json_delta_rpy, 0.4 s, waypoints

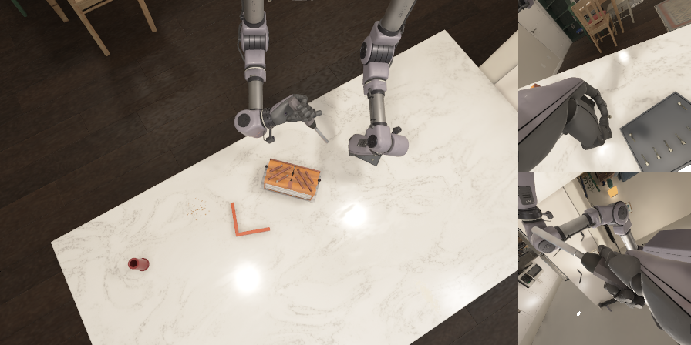R 374 -43 419, 55 69 47, -80 60 4, 0, tips 63 97 78, 20 33 77, 5 29 63, -10 28 60, -27 40 71. L 343 173 70, 2 12 -99, 51 85 11, 0, tips 16 -41 108, 21 -52 109, 5 -44 68, -12 -41 60, -27 -39 55. Base. Camera 820 -215 1358, -29 0 -96, 2 100 0

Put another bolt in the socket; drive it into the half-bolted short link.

{"right": {"position": {"x": 0.0, "y": 0.2, "z": 0.4}, "rotation": {"roll": -0.1, "pitch": 0.1, "yaw": 0.0}, "thumb": {"thumb_x": 1.5, "thumb_y": -1.8, "thumb_z": 1.8}, "index": {"index_x": 0.0, "index_y": 0.7, "index_z": -4.1}, "middle": {"middle_x": 0.0, "middle_y": 1.5, "middle_z": -3.8}, "ring": {"ring_x": 0.0, "ring_y": 1.4, "ring_z": -3.1}, "little": {"little_x": -0.2, "little_y": 0.1, "little_z": -1.5}}, "left": {"position": {"x": 19.9, "y": -23.8, "z": 22.5}, "rotation": {"roll": -2.5, "pitch": 3.6, "yaw": 27.4}, "thumb": {"thumb_x": 0.9, "thumb_y": -3.0, "thumb_z": -1.2}, "index": {"index_x": 0.0, "index_y": 3.7, "index_z": -2.2}, "middle": {"middle_x": 0.0, "middle_y": 0.0, "middle_z": 0.1}, "ring": {"ring_x": 0.1, "ring_y": 0.0, "ring_z": 0.1}, "little": {"little_x": 0.0, "little_y": 0.0, "little_z": 0.1}}}
